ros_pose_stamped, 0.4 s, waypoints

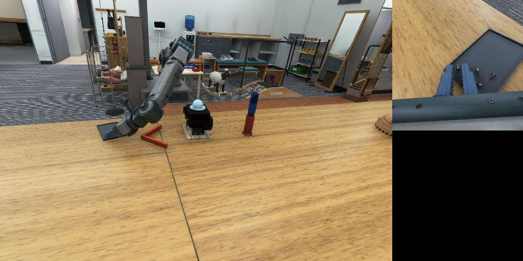R -288 -523 27, -74 39 -54, 47 88 0, 13. Base. Camera -184 -1333 458, 28 84 -47, 95 -29 6
pose: {position: {x: -0.2879, y: -0.5228, z: 0.0272}, orientation: {x: -0.212, y: -0.852, z: -0.115, w: 0.465}}
gripper: {position: 0.0129}
base: {forward: 0.0000, left: 0.0000, turn_left: 0.000}

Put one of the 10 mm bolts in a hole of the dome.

pose: {position: {x: -0.2998, y: -0.5167, z: 0.0153}, orientation: {x: -0.208, y: -0.853, z: -0.113, w: 0.465}}
base: {forward: 0.0001, left: 0.0000, turn_left: 0.000}
